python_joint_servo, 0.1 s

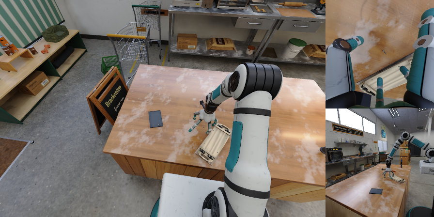R joints 0 46 103 0 31 122, 582 -2 62, 0 0 -100, -54 -84 0, 118, tips 0 -70 147, 113 -37 129, 39 53 147, -38 53 147, -113 -37 129. Torso joints 720. Base. Camera 18 198 900, 61 9 -78, 15 -99 0
arm.servo_j([0.006, 0.807, 1.803, 0.006, 0.533, 2.128])
arm.gripper.move(0.118)
arm.move_thumb(0.000, -0.070, 0.147)
arm.move_index(0.113, -0.037, 0.129)
arm.move_middle(0.039, 0.053, 0.147)
arm.move_ring(-0.038, 0.053, 0.147)
arm.move_little(-0.113, -0.037, 0.129)
torso.move(0.720)
base.move(0.000, 0.000, 0.000)

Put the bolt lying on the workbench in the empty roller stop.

arm.gripper.move(0.100)
arm.move_thumb(0.000, -0.062, 0.147)
arm.move_middle(0.032, 0.044, 0.147)
arm.move_ring(-0.031, 0.044, 0.147)
arm.move_little(-0.112, -0.037, 0.129)
